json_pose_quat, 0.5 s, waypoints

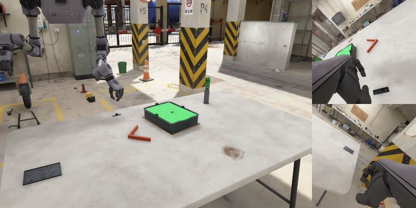R 402 -267 321, 9 2 -100, 98 17 9, 18, tips 15 23 124, 22 69 125, 5 44 74, -11 40 66, -27 38 60. L 347 337 109, 0 0 -100, -70 -71 0, 11, tips 16 -28 109, 23 -65 110, 5 -44 74, -11 -40 66, -27 -38 60. Base. Camera 1792 491 641, -93 7 -37, 8 100 -1
{"right": {"position": [0.402, -0.267, 0.321], "rotation": [0.027, 0.642, 0.766, 0.036], "gripper": 0.018, "thumb": [0.015, 0.023, 0.124], "index": [0.022, 0.069, 0.125], "middle": [0.005, 0.044, 0.074], "ring": [-0.011, 0.040, 0.066], "little": [-0.027, 0.038, 0.060]}, "left": {"position": [0.347, 0.337, 0.109], "rotation": [0.001, -0.926, 0.379, 0.000], "gripper": 0.011, "thumb": [0.016, -0.028, 0.109], "index": [0.023, -0.065, 0.110], "middle": [0.005, -0.044, 0.074], "ring": [-0.011, -0.040, 0.066], "little": [-0.027, -0.038, 0.060]}, "base": [0.000, 0.000, 0.000]}

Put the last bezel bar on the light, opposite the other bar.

{"right": {"ring": [-0.012, 0.039, 0.066]}, "left": {"position": [0.349, 0.338, -0.003], "rotation": [0.001, -0.929, 0.371, 0.000], "gripper": 0.012, "thumb": [0.015, -0.028, 0.109], "index": [0.022, -0.066, 0.110]}}
